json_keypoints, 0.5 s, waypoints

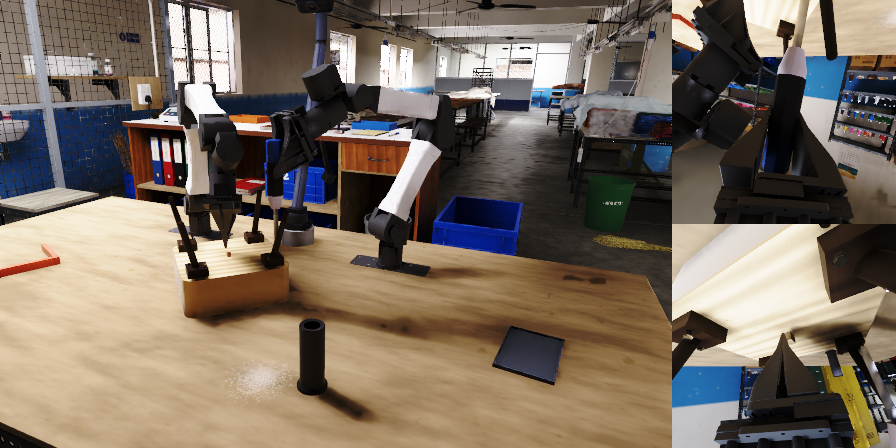R 330 -5 861, 40 25 -88, -53 85 0, 0. L 324 123 1032, 74 -50 -44, 56 83 1, 33. Camera 1135 604 1220, -88 -37 -30, -39 92 2
{"right": {"points": [282.6, -35.1, 967.2, 335.7, -13.2, 861.4, 325.1, 3.7, 861.5]}, "left": {"points": [234.8, 183.4, 1084.8, 339.1, 145.0, 1032.3, 308.9, 100.9, 1031.8]}}

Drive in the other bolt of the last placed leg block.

{"right": {"points": [282.5, -35.1, 967.3, 335.7, -13.1, 861.6, 325.1, 3.9, 861.7]}, "left": {"points": [233.2, 181.7, 1084.9, 335.0, 139.7, 1032.5, 310.6, 103.8, 1031.9]}}
